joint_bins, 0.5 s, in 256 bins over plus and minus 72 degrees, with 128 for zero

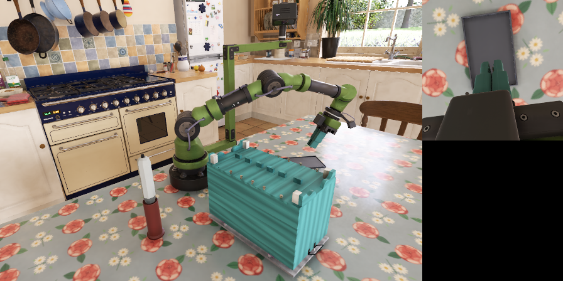R joints -55 61 18 48 -52 124 146, 211 437 83, -26 -38 -89, -86 51 4, 6. Camera 718 -415 500, -75 53 -39, 59 80 -5

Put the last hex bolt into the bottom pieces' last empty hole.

157 97 138 165 139 119 104 0
